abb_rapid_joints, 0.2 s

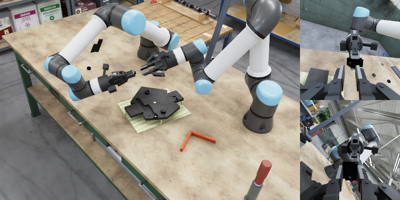R joints 8 55 60 4 54 -73, 497 -78 221, -84 46 29, 45 31 84, 25. L joints 41 14 132 214 101 34, 436 -28 250, 80 -46 -38, -27 -84 46, 20. Camera 1241 849 1063, -53 -55 -64, -74 67 4
T_ROB_R: MoveAbsJ [8.5,54.5,60.3,4.0,54.5,-73.2], vmax, fine, tool0;
T_ROB_R: g_MoveTo 24.6;
T_ROB_L: MoveAbsJ [41.2,14.2,132.4,214.1,100.6,34.1], vmax, fine, tool0;
T_ROB_L: g_MoveTo 19.7;

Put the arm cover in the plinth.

T_ROB_R: MoveAbsJ [8.9,56.1,59.5,0.6,53.7,-75.3], vmax, fine, tool0;
T_ROB_R: g_MoveTo 0.0;
T_ROB_L: MoveAbsJ [41.9,16.8,131.7,218.1,101.2,34.0], vmax, fine, tool0;
